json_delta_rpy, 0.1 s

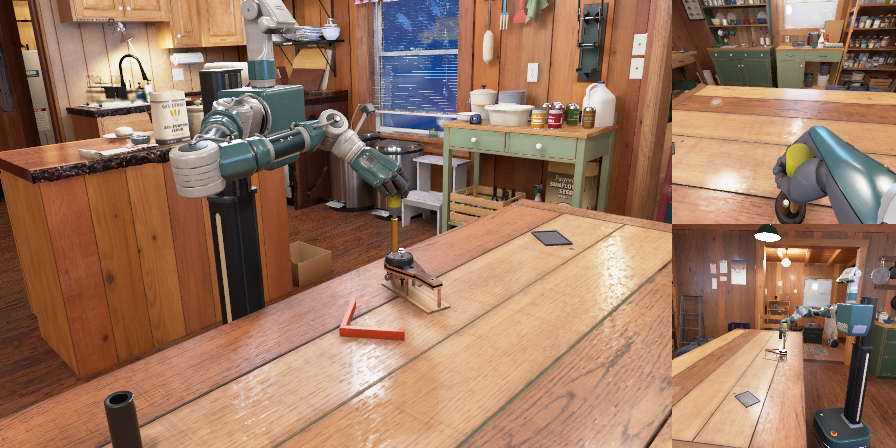R 506 -118 236, 28 53 -80, 88 -47 0, 0, tips 13 40 123, 22 47 124, 7 47 122, -10 44 56, -22 42 51. Base. Camera 966 -1267 558, -46 83 -30, 88 47 -4

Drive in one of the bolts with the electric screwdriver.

{"arm": {"position": {"x": 0.2, "y": -0.1, "z": -0.4}}}
